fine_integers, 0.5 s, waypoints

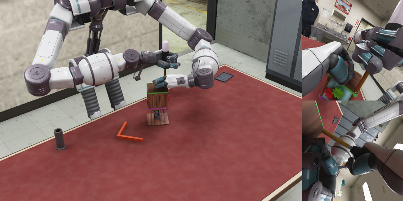R 601 91 333, 86 51 -5, -51 86 0, 0, tips 47 75 129, 29 49 83, 7 48 83. L 535 -17 224, -86 -30 -41, -18 94 -29, 0, tips 23 -53 133, 28 -64 135, 9 -55 84. Base. Camera 1909 -1137 1180, -67 53 -51, 63 78 -2
60124,9104,33331,-4277,15798,4139,0,4732,7536,12858,2914,4883,8332,738,4796,8258,53469,-1728,22401,46,-20203,4245,0,2315,-5253,13272,2783,-6441,13533,881,-5458,8388,0,0,0

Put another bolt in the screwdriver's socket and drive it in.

60289,9016,32727,-4250,15623,4130,0,4607,7917,12653,3052,5563,7325,773,5584,7263,53525,-1729,22439,51,-20211,4234,0,2519,-5952,12875,2940,-5726,13122,878,-5457,8374,42,70,-1
